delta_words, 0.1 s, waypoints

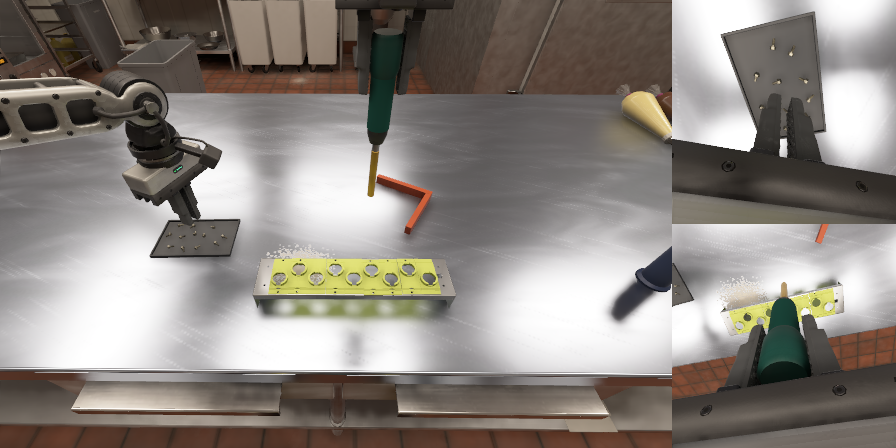R 55 128 364, 0 100 1, 100 0 0, 34. L -265 369 392, 0 100 0, -40 0 -92, 8. Base. Head 0 45. Camera 436, 0 71 71, 100 0 0

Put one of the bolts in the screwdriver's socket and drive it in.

R up 1 tipaway 0 close 10 L right 2 down 7 near 5 cw 37 open 1 B501500500 E499496
